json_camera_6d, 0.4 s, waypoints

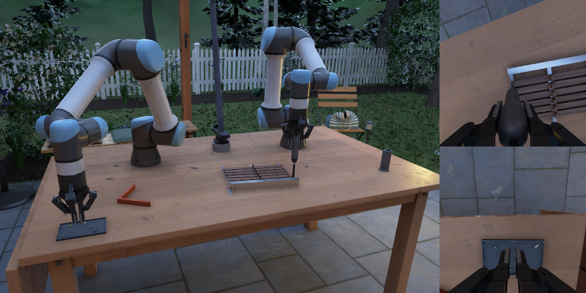R -436 213 1014, 0 95 32, -95 10 -29, 8. L 321 -17 1390, 0 95 31, -100 -1 1, 34. Camera 612, 1 -95 -32
{"right": {"position": [-0.436, 0.213, 1.014], "rotation": [0.306, 0.304, -0.902, -0.952, 0.100, -0.289], "gripper": 0.008}, "left": {"position": [0.321, -0.017, 1.390], "rotation": [-0.013, 0.307, -0.952, -1.000, -0.007, 0.011], "gripper": 0.034}}

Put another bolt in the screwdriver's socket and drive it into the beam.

{"right": {"position": [-0.436, 0.213, 1.014], "rotation": [0.306, 0.304, -0.902, -0.952, 0.100, -0.289], "gripper": 0.009}, "left": {"position": [0.321, -0.020, 1.390], "rotation": [-0.015, 0.302, -0.953, -1.000, -0.009, 0.013], "gripper": 0.024}}
